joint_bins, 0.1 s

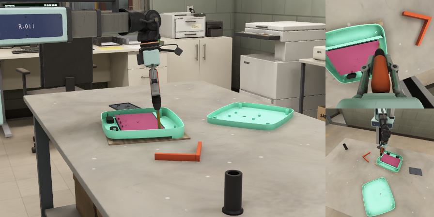R joints -20 89 91 91 -9 -88 -139, 663 184 165, 5 -13 -99, -36 -93 10, 30. Torso joints 675. Base. Camera 56 -1239 473, 40 89 -23, 91 -41 -1

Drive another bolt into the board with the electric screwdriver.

129 128 127 127 130 129 127 52 128 128 128 128
